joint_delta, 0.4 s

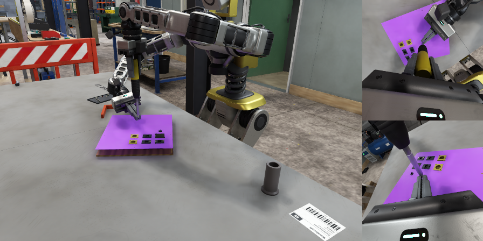R joints 61 42 -87 90 -38 41 -80, 432 -14 77, -6 92 -38, 99 0 -15, 2. L joints 102 12 -86 85 -79 97 14, 436 -4 252, -1 0 -100, -87 -50 1, 30. Torso joints 365. Base. Camera 836 921 485, -50 -77 -39, -84 55 0

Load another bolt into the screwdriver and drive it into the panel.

R506515495538449449474498 L501502500507499497515490 B500500500
